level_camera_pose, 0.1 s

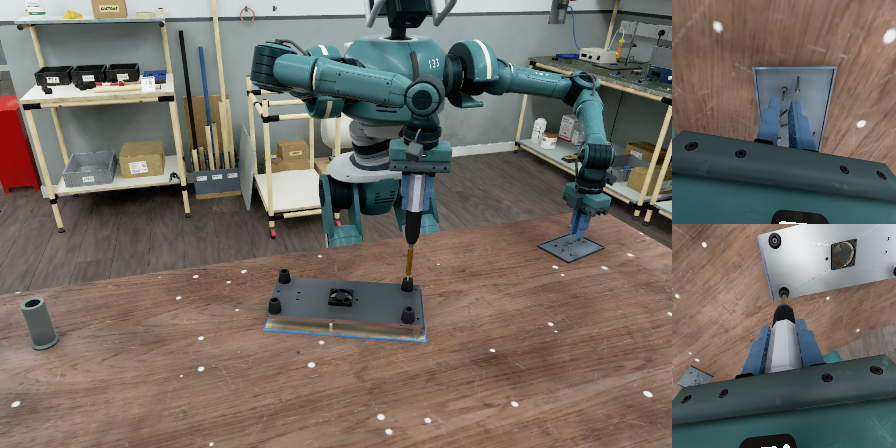R 158 414 877, 0 100 0, -100 0 6, 29. L 642 622 1149, 1 100 0, 29 0 -96, 12. Base. Camera 656, 0 47 89, 100 -1 0
R540603469500600500400500506029 L661655537501600500529500404012 B500500500

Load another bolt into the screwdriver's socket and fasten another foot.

R540605469500600500400500506000 L660655537501600500530500404009
